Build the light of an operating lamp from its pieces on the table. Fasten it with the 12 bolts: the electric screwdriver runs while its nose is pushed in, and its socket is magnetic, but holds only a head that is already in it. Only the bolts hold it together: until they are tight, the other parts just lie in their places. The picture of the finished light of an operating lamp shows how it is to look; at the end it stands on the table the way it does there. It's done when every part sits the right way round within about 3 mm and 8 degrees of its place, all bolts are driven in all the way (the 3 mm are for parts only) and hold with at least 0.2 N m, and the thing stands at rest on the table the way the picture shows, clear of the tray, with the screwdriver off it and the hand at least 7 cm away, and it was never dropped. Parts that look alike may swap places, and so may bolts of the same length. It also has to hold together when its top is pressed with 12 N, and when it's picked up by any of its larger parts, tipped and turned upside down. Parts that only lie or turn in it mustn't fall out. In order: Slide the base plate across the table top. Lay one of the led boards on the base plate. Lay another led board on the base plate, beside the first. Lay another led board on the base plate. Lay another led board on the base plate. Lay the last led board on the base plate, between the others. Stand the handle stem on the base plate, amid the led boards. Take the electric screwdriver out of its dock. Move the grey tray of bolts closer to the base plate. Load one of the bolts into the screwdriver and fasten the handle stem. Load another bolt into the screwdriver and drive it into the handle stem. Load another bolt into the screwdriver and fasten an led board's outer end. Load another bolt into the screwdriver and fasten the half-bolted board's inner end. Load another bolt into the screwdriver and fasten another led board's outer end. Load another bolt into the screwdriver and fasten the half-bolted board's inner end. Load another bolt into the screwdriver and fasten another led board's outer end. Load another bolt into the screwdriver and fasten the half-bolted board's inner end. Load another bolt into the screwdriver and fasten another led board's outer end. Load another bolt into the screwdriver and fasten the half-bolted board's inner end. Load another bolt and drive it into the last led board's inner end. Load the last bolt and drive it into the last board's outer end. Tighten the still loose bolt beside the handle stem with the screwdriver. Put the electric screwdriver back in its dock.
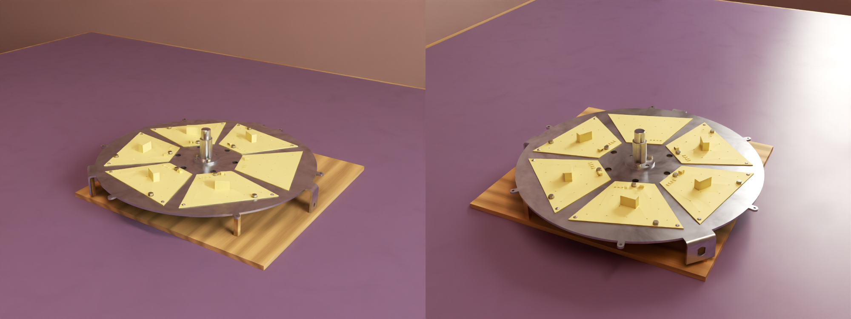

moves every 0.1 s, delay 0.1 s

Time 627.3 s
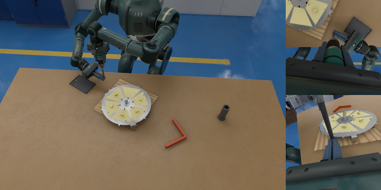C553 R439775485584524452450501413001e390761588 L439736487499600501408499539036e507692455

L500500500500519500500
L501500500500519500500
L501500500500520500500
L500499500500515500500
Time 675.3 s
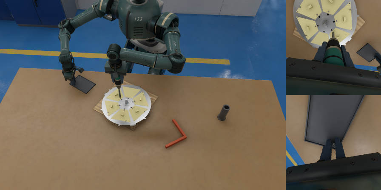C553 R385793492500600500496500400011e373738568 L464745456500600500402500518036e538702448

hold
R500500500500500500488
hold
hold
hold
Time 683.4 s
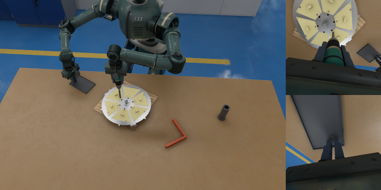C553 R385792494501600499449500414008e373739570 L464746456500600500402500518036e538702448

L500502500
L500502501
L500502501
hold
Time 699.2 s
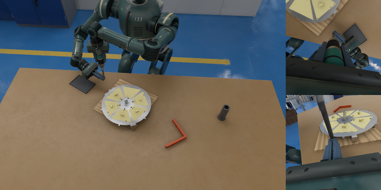C553 R439775485585524452451502413001e388766587 L438736487499600501401499512036e508690457

L500499500500519500500
L500500500500519500500
L500500500500520499500
L500499500500520499500
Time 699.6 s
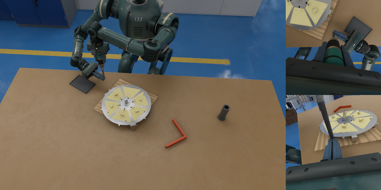C553 R439775485585524452451502413002e388766587 L439736487499600501408499540036e507691457

L500499500500519500500
L500500500500519500500
L500500500500518500500
L500499500500508500500
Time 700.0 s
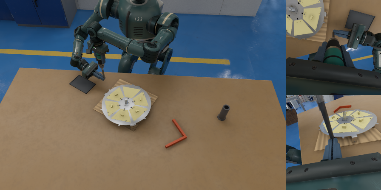C553 R439775485585524452451502413002e388766587 L439736487500600501423499564036e507693457

L500499500500498500500
L500499500500495500500
hold
hold
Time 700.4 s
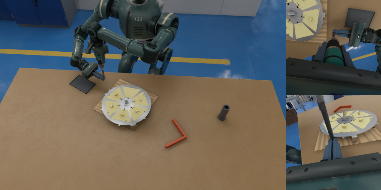C553 R439775485585523452451502413002e388766587 L439736487500600501424499565036e507693457

hold
Le499505499
hold
hold
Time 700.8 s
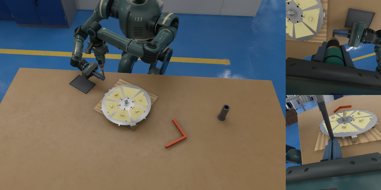C553 R439775485585523452451502413002e388766587 L439736487500600501424499564036e506694456

hold
hold
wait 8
R500500500500500500514
R500500500500500500507
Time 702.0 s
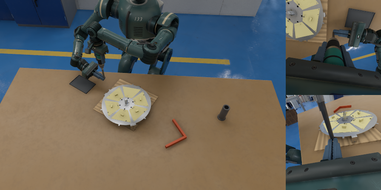C553 R439775485585523452451502413007e388766587 L439736487500600501424499564036e506694456

hold
hold
hold
hold
hold
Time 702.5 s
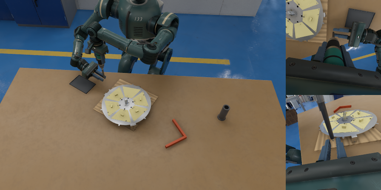C553 R439775485585523452451502413013e388766587 L439736487500600501424499564036e506694456

hold
R499500501
R498499502 L501497500
R494498505501500500500 L501496498500499500500
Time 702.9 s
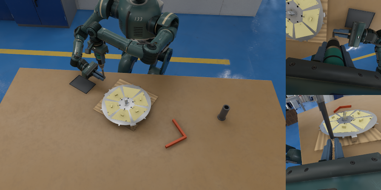C553 R438775485585523452451502413008e388766588 L439736487500600501424499564036e506694456

R490497509506501502500 L503495493500496500500
R486496513512503505500 L506497484500490500500
R482495518520505508500 L510501473500483500500
R480495521525507509500 L513507464500479500500
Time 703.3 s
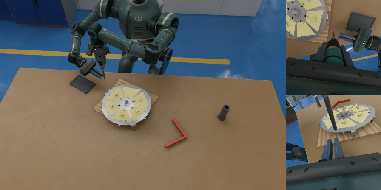C553 R432773491581537454446513417008e381759592 L441735481500600501415499553036e511694455

R479495524527510511500 L514510459500476500500
R478494525527512512500 L513512461500477499500
R477494526527513512500 L511514468499482499500
R478494526526514512500 L507514479499488500500
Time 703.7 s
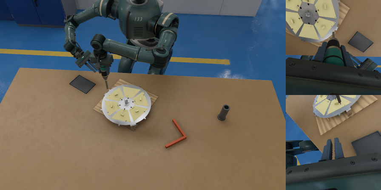C553 R423771502565566462430533437008e373744596 L446741464500600501403500524036e519697451

R478493526525516513500 L503511490
R478492526523517514500 L501507497500498500500
R476491527522518515500
R475491528521519516500
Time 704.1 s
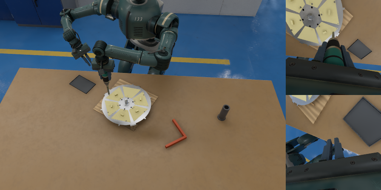C553 R413768514541588475411533469008e369734597 L447745462500600501402500518036e521699451

R476491528519520517500
R476492527517521517500
R476491526515520517500
R480491523512517516500
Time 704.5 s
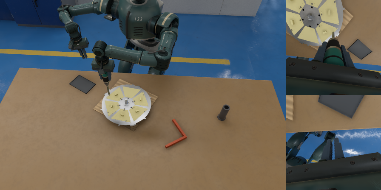C553 R402763526513599491401513504008e367728597 L447745462500600501402500518036e521699451

R487494516509513512500
R493497509505508507500
R497499504502503503500
hold
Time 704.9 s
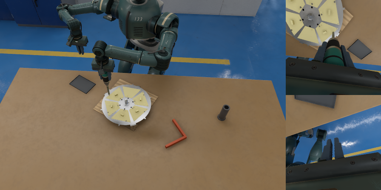C553 R398761531500600498402500518008e367726596 L447745462500600501402500518036e521699451

hold
hold
hold
hold
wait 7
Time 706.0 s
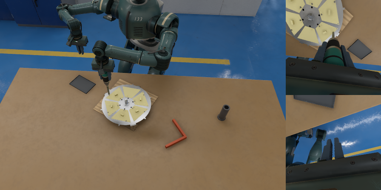C553 R398762531500600498402500518008e367726596 L447745462500600501402500518036e521699451

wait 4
L500499501
L500500501
L500501501
L500501500
L500501500
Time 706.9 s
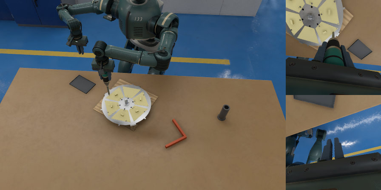C553 R398762531500600498402500518008e367726596 L447745462500600501402500518036e521699451

L500502500
L500502500
L500502500
L500502500
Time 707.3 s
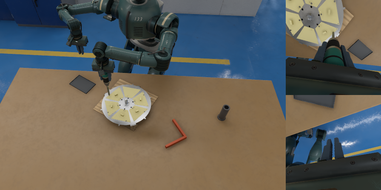C553 R398761531500600498402500518008e367726596 L447747462500600501402500518036e521700450

L500502500
L500501500
L500502501
hold
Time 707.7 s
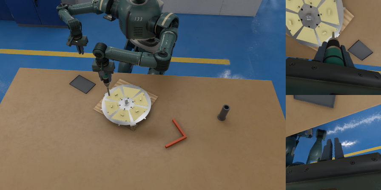C553 R398761531500600498402500518008e367726596 L447747462500600501402500518036e521700450

L500499500
hold
hold
hold
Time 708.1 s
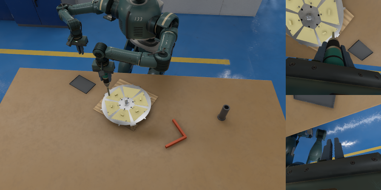C553 R398761531500600498402500518008e367726596 L447747462500600501402500518036e521700450

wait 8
L500500501
L500502501
L500503501
L500505500
L500505500
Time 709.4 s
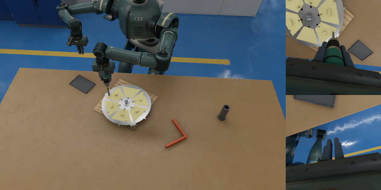C553 R398761531500600498402500518008e367726596 L447748462500600500402500518036e521701450

hold
L500505500
L500505501
L500505501
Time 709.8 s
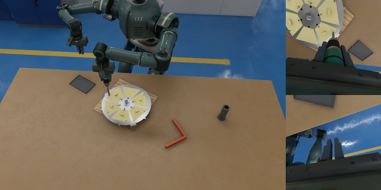C553 R398761531500600498402500518008e367726596 L447748462500600500402500518036e521701450

L500505501
L500506500
hold
hold
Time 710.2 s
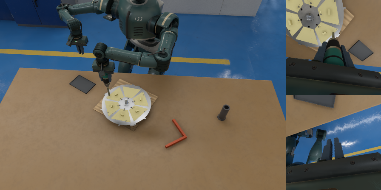C553 R398761531500600498402500518008e367726596 L447749462500600500402500518036e521701450

hold
hold
L500505500
hold
